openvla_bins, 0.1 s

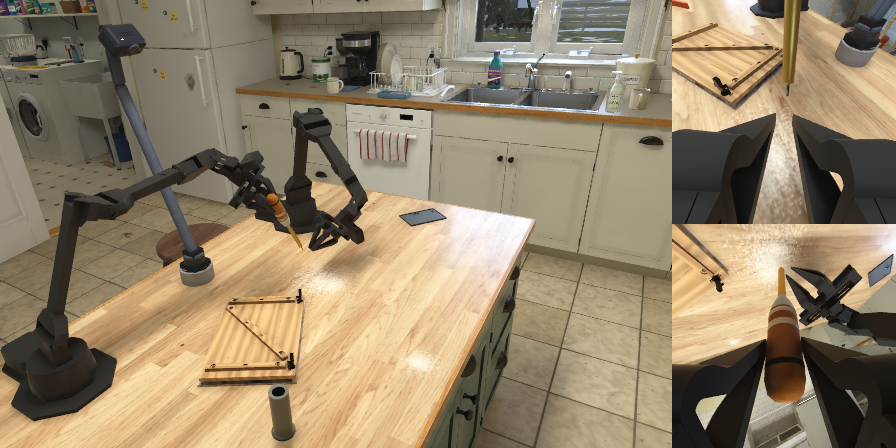R -166 -51 1300, 77 58 26, 31 -70 64, 31. L -65 68 1416, -68 72 -10, -50 -36 79, 15. Camera 784, -5 -90 -44

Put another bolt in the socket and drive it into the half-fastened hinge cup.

131 128 126 124 124 130 103 133 124 130 117 143 121 47
